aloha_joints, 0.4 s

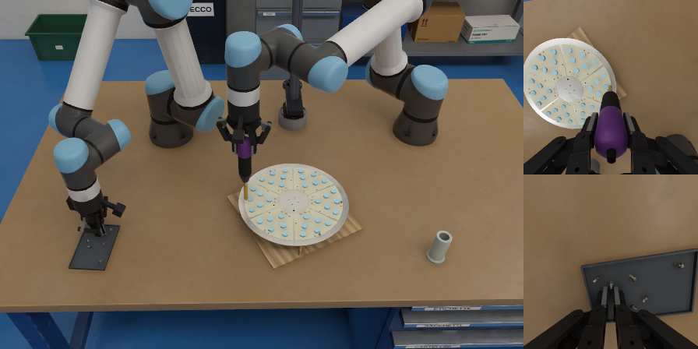R joints -35 13 129 142 90 68, 494 -564 28, 0 -1 -100, 97 -23 0, 6. L joints 47 25 73 99 90 39, 414 -162 253, 0 -1 -100, -14 -99 1, 35. Camera 1305 -138 1034, -71 2 -70, 2 100 0
[0.823, 0.431, 1.283, 1.719, 1.563, 0.685, 0.41, -0.613, 0.228, 2.248, 2.472, 1.573, 1.191, 0.07]

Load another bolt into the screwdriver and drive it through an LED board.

[0.823, 0.435, 1.300, 1.740, 1.563, 0.685, 0.29, -0.613, 0.228, 2.248, 2.473, 1.574, 1.191, 0.09]
